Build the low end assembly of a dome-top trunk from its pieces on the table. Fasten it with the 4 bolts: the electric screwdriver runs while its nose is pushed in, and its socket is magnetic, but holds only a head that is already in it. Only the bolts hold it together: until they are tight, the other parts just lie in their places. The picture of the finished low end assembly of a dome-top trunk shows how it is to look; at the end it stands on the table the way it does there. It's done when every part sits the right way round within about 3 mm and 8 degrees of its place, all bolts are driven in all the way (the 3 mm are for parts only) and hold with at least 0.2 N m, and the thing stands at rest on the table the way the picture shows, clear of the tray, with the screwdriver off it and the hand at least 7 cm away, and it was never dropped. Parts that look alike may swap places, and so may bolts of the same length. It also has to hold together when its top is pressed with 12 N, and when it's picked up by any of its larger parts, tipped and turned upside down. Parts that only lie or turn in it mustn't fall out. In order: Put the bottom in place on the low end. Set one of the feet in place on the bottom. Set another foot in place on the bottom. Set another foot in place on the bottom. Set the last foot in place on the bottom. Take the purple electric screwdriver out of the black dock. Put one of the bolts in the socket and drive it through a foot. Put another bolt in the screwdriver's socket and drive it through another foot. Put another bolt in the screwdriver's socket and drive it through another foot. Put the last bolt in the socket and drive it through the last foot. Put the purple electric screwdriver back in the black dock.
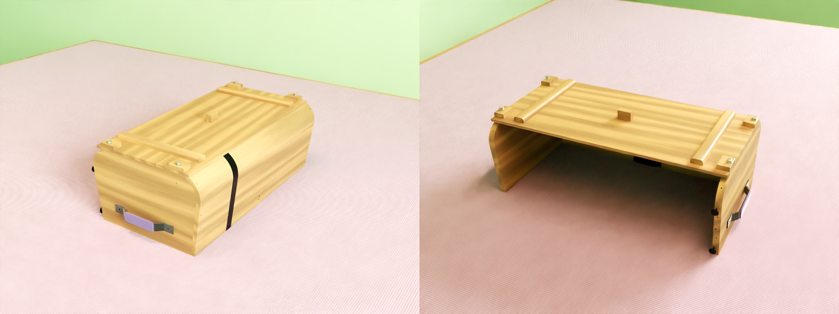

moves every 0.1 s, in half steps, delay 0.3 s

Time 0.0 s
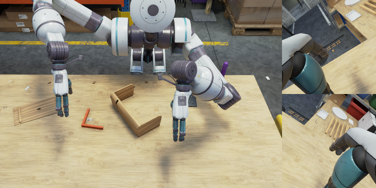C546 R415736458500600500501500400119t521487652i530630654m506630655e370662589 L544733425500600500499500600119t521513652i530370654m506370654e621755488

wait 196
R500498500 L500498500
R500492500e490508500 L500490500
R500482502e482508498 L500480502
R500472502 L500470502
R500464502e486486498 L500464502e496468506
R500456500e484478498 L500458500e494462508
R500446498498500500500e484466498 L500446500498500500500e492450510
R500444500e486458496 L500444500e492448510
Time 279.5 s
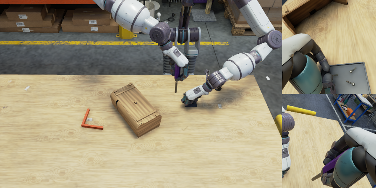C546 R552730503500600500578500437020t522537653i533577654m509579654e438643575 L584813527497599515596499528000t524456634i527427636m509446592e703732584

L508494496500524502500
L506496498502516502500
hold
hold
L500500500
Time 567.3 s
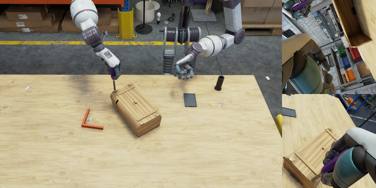C546 R464753528498600503578503437019t522538654i533577655m509578655e409664642 L572766534518512402597514520000t524456633i527427635m509446593e678773660

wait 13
Rt502515496
hold
hold
hold
Rt501516496
hold
hold
hold
hold
Rt500516495
hold
hold
hold
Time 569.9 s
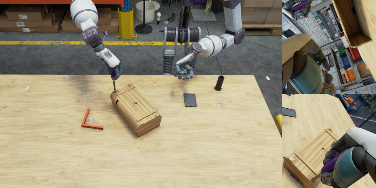C546 R464753528498600503578503437019t523537654i533577655m509577655e409664642 L572766534518512402597514520000t524456633i527427635m509446593e678773660

hold
hold
hold
hold
hold
hold
hold
hold
hold
hold
hold
hold
hold
Rt501515496
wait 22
Rt501519494i498490496m500491496
R500502500t502529490i497485495m499486494
R500504500t503533488i497483494m499484493
R500506500
R500510500t503533487
R500510500
R500508500
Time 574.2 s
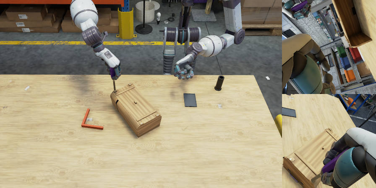C546 R464753528499600503578503437018t522538653i533576654m509577654e409664642 L572766534518512402597514520000t524456633i527427635m509446593e678773660

R500508500
hold
hold
R500508502500502500500
hold
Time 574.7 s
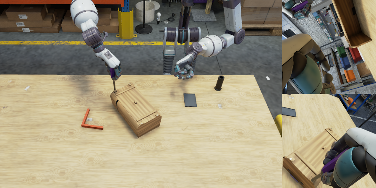C546 R464754528498600503578503437018t522538653i533576654m509577654e409664641 L573766534518512402597514520000t524456633i527427635m509446593e678773660

hold
R498508500
Rt502532488
hold
hold
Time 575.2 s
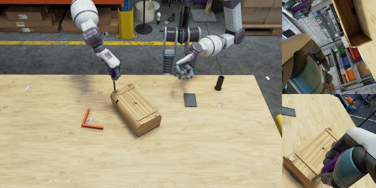C546 R464754528498600503577503436018t522538653i533576654m509577654e409664641 L573766534518512402597514520000t524456633i527427635m509446593e678773660

R500508500
hold
hold
hold
hold
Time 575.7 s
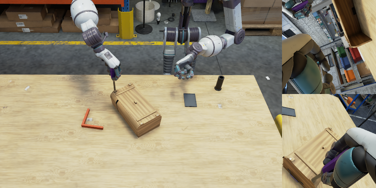C546 R464754528498600503577503436018t522538653i533576654m509577654e409664641 L573766534518512402597514520000t524456633i527427635m509446593e678773660

R500508502
hold
R500508500
hold
R498508500
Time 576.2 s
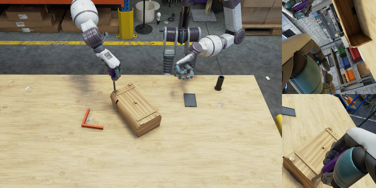C546 R464754528498600503577503436018t522538653i533576654m509577654e409664641 L573766534518512402597514520000t524456633i527427635m509446593e678773660

R498508500
R500508500500502500500
R500510500
hold
hold
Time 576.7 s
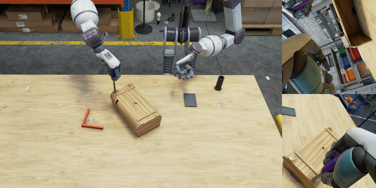C546 R464754528498600503577503436018t522538653i533576654m509577654e409664641 L573766534518512402597514520000t524456633i527427635m509446593e678773660

hold
hold
R500510502
hold
R498510500
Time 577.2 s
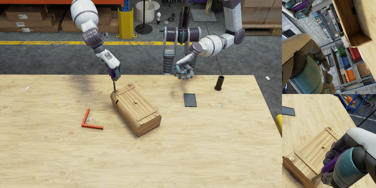C546 R464755528498600503577503436018t522538653i533576654m509577654e409665641 L573766534518512402597514520000t524456633i527427635m509446593e678773660

R498510500
hold
hold
R500510502
R500510502502502500500
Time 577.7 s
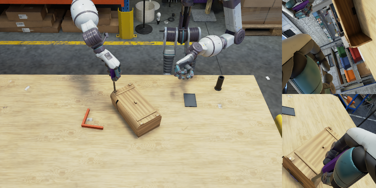C546 R464755528498600503577503436018t522538653i533576654m509577654e409665641 L573766534518512402597514520000t524456633i527427635m509446593e678773660

R500510500
R500510500
hold
hold
R500510500
